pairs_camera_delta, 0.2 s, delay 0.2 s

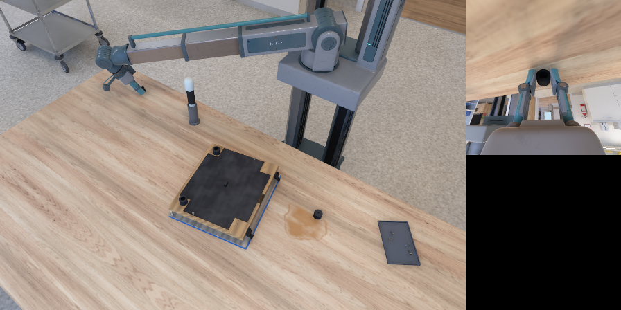R -424 -298 1597, 37 41 83, -55 -62 55, 26. Base. Camera 1032, -2 -65 -76

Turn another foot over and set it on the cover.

position x=+3 y=-11 z=-22 rotation rx=-2.8 ry=-1.7 rz=-0.4 grip=-26 | base forward=+0 left=+0 turn_left=+0.0
